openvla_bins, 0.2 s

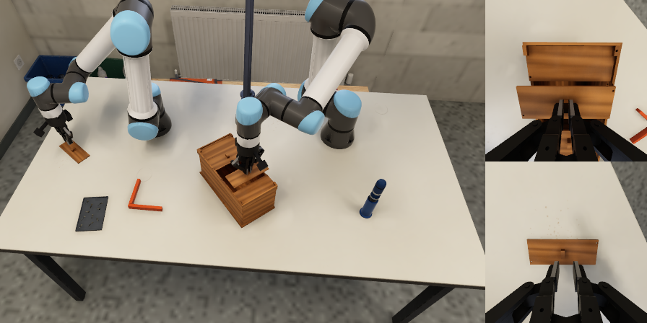R -743 -99 1507, -1 63 78, -76 -51 40, 22. L 17 23 1255, -1 63 78, -82 44 -36, 7. Camera 1197, 0 -63 -78

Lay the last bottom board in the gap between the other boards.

129 131 132 128 128 128 65 126 131 132 128 128 128 0
